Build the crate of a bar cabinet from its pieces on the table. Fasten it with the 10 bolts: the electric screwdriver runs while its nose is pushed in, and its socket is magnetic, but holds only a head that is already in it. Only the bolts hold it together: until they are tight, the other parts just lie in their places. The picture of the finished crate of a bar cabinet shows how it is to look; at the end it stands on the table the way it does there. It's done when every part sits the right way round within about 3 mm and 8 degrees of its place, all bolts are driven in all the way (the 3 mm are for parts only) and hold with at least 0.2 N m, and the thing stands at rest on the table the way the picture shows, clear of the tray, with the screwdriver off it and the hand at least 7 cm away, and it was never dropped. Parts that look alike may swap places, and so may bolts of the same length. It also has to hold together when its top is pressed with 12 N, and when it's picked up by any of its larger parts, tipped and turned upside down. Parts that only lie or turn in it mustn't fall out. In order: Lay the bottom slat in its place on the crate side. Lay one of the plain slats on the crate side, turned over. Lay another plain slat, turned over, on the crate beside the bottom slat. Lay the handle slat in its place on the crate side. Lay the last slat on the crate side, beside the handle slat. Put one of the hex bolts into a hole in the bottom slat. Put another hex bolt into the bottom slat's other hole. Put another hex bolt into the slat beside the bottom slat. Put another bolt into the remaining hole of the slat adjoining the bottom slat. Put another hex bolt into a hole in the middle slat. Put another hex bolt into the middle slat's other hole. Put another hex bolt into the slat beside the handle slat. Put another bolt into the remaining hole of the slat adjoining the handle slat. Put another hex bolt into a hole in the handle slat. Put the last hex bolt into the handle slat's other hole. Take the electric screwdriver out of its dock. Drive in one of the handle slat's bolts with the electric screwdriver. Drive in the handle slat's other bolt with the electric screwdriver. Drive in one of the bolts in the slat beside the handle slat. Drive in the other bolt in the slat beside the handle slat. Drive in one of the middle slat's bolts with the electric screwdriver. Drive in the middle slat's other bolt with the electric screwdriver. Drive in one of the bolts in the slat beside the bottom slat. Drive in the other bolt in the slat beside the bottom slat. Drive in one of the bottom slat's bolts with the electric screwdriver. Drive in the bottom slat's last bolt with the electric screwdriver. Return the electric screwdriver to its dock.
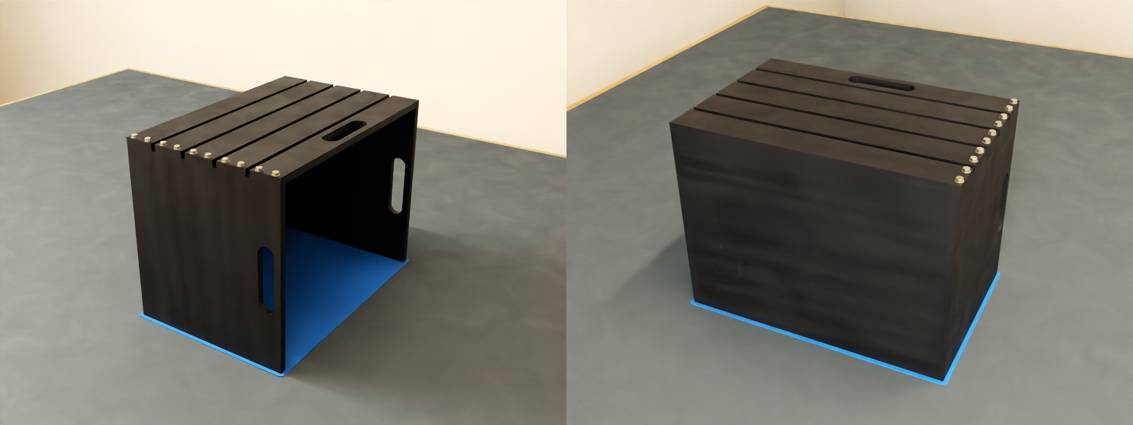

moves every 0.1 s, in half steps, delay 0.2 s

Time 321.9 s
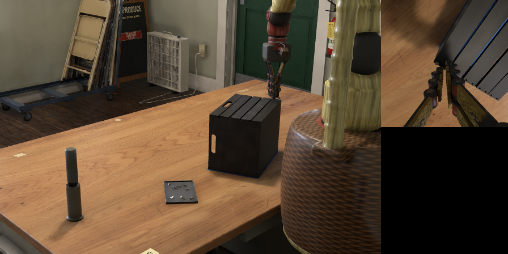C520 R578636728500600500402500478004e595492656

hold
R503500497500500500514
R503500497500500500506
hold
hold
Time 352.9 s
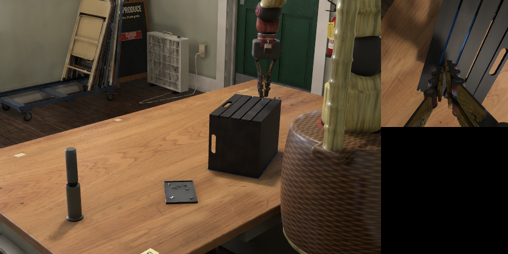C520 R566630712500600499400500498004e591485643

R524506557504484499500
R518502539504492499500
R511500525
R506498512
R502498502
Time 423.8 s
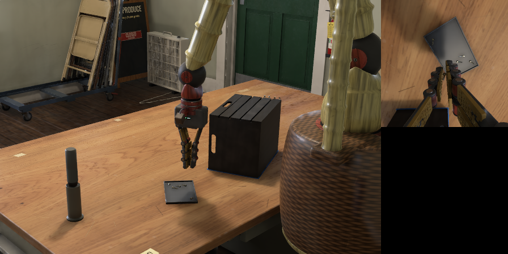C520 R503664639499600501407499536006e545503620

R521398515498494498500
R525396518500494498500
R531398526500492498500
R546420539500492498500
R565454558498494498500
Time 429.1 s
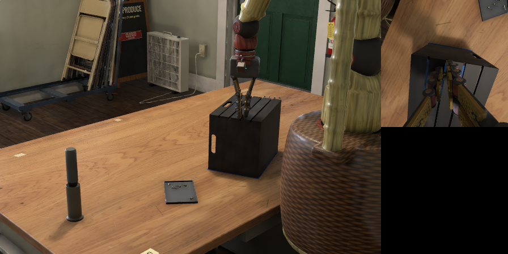C520 R545637675500600500402500518011e582482629

hold
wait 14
R502498500
R503498507
R503496513
R506496518
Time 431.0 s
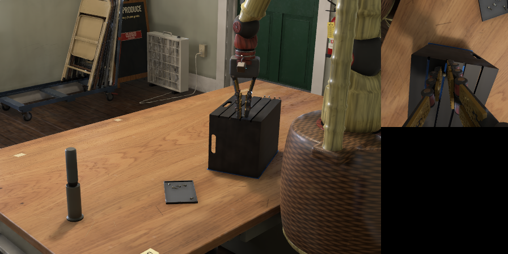C520 R545637675500600500402500518011e582482628

R508496520
R507498514
hold
hold
hold
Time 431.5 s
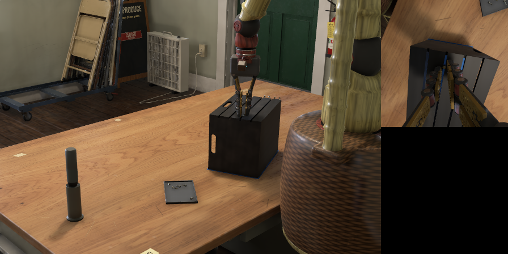C520 R546637679500600500402500518011e582482631

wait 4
R502498498500500500489
R502500498
R502502498
R502502500
hold
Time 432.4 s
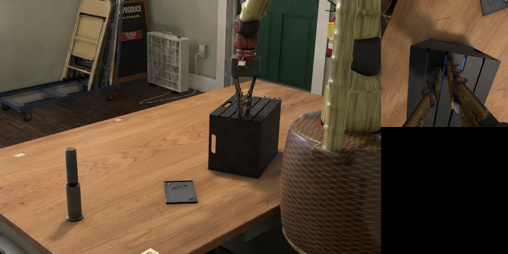C520 R546637679501600500402501518011e582482631

hold
hold
hold
hold
hold
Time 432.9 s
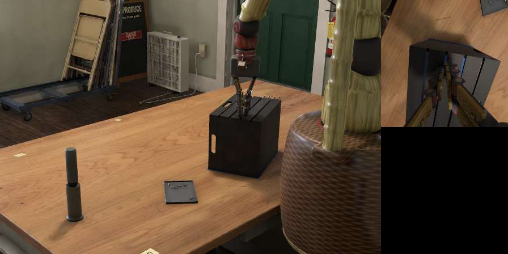C520 R546638679500600500402500518005e582483631

hold
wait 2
R503490497
R501476496
R500464498
R502464498
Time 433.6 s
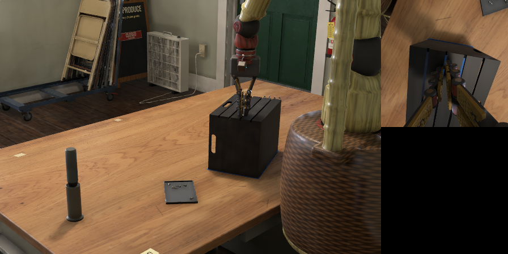C520 R546637679501600500402501518004e582482631

R509474516500496500500
R516488539500490500500
R522494567500486500500
R527496586500482500500
R533490596500478500500
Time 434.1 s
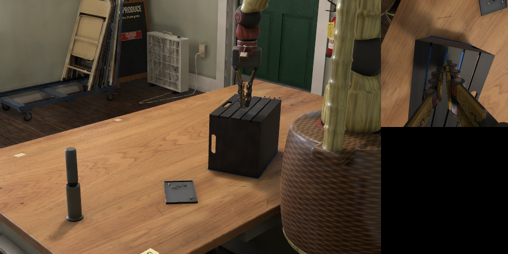C520 R547631682500600500401500515004e585480629

R537488597502478500500
R539490597504478501500
R537498597504476499500
R533504596502476498500
R527506595502476498500
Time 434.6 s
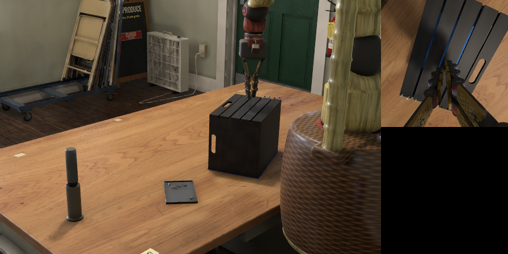C520 R555629707499600499400499496004e587484642

R525506580502482500500
R521506560
R517502543504496499500
R512502527
R507500514
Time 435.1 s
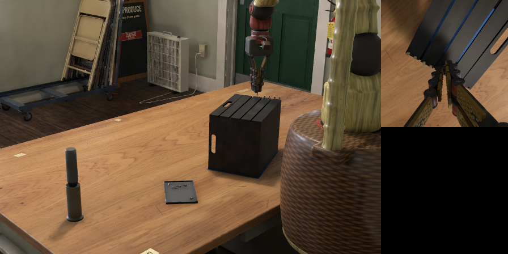C520 R562631730499600499402499479004e588492656

hold
hold
hold
hold
hold
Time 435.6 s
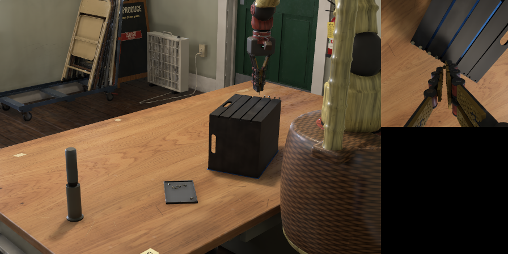C520 R564632735500600501402500478004e589493659

R500496498
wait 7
R501498494
R502502490
R503506488
R502504492
hold
R501498496
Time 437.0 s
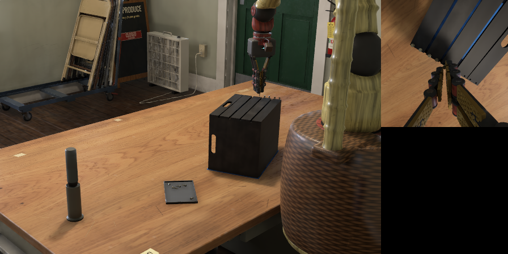C520 R565634733500600501402500478004e589493659

hold
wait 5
R499498496
hold
R501500496
R501500496
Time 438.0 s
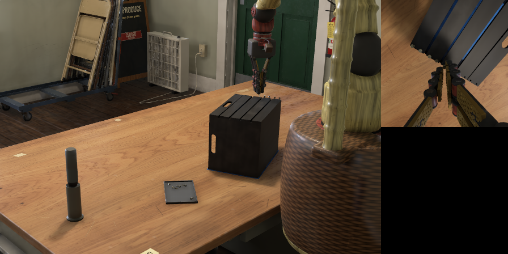C520 R565634733500600501402500478004e589494659

R500500498
R500500498
R501502496
R501504496
R501502496
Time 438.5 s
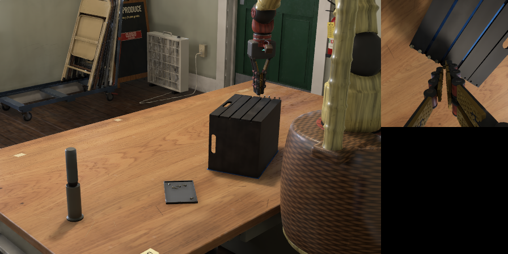C520 R565635733500600501402500478004e589494659

R501502496
hold
R501500496
hold
hold
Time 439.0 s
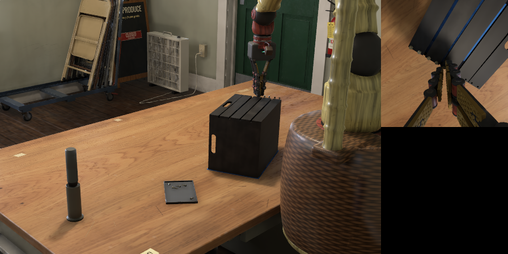C520 R565636733500600501402500478004e589495660

hold
hold
hold
hold
R501500496500500500514
R501500496500500500506
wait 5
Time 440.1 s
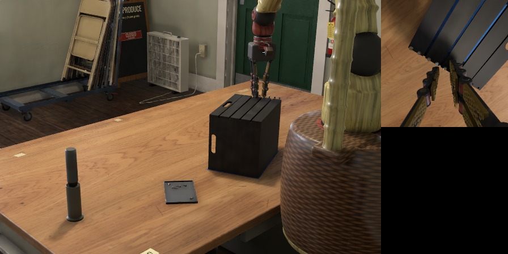C520 R565637733500600500402500478017e589495660

hold
hold
hold
hold
hold
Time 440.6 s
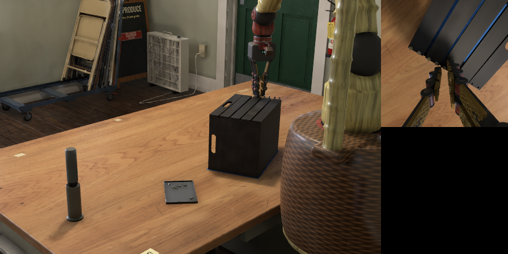C520 R565637733500600501402500478012e589495660

hold
hold
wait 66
R498494498
R497480495
R494464492500498500500
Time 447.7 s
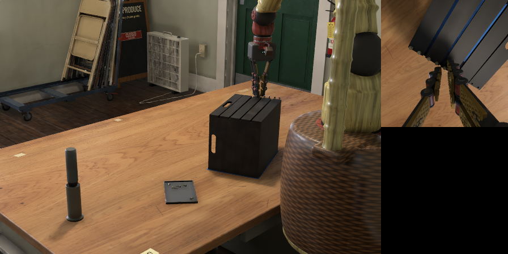C520 R565637733500600501402500478012e589495660

R481466465500488500500
R465480430500476500500
R449490408500468500500
R443490401500464500504
R445490399498464500500
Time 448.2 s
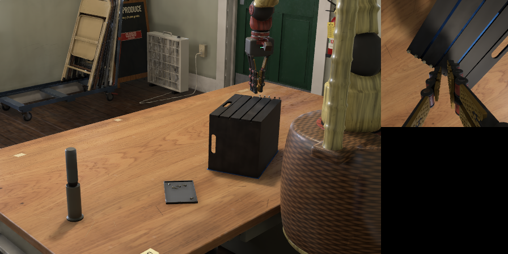C520 R561631726500600501405500470012e588490653

R451488402498464500500
R451484402498464502500
R449486400498464502505
R445490399498466502500
R441496398498466500500
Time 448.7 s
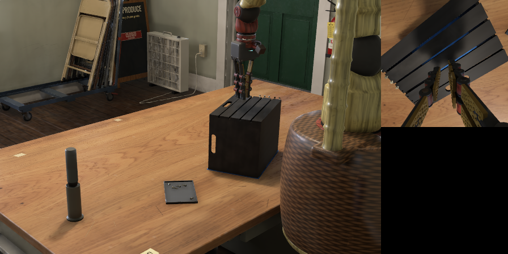C520 R545629698500600501422500438017e583482635

R441500400498464500500
R442500403498464502500
R444500405498464502500
R446502405498464502500
R448504406498464502500
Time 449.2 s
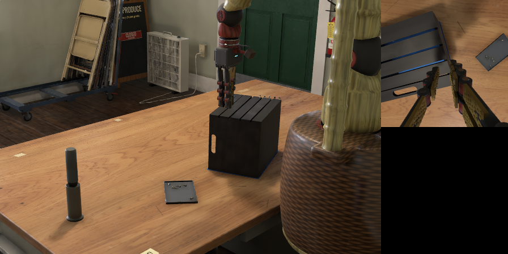C520 R530628674500600501443501418021e579480625

R448506406498466502500
R451522411498464502500
R453544419498462502500
R462570432496462501500
R472588442498464502500
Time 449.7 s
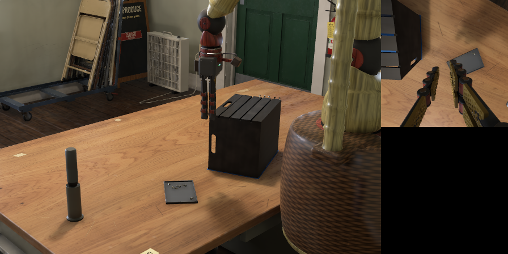C520 R515633647501600501476501403021e569481615

R477596448498464502500
R477596449497464503500
R472594452497466503500
R471594454500466502500
R471592456500466502500
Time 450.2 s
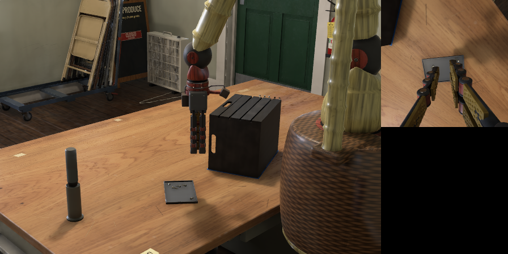C520 R507654633501600500506500400021e554493615

R476586460500468502500
R485566474499478504500
R496546489499490504500
R502522500
hold
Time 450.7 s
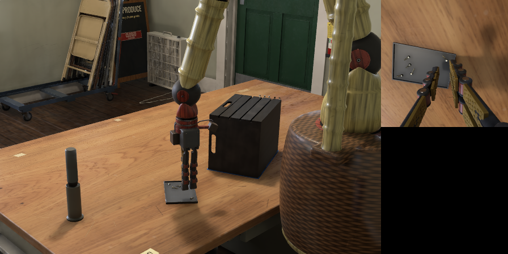C520 R500677622501600500534499406021e537510613

hold
hold
R502498498500498500500
hold
R502498500500500500500
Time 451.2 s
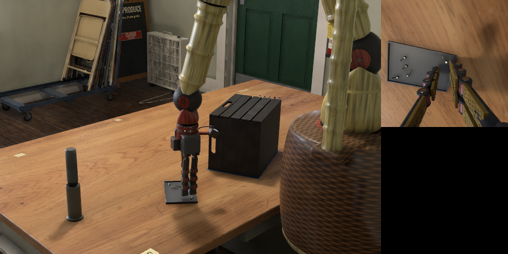C520 R500680622500600499534500406021e535513613

hold
R502496500
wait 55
R502502498
R504506499
R504508499
